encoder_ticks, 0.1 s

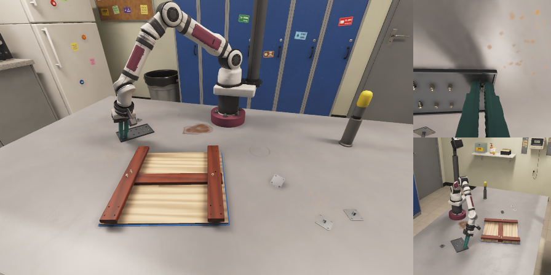R joints 43 52 92 -51 38 112, 296 -395 19, -12 -38 -92, 78 -61 15, 6. Camera 867 158 434, -81 -26 -52, -29 96 -2
2538,2643,3089,1462,2480,3325,6

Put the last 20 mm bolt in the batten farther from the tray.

2537,2639,3091,1464,2481,3322,0
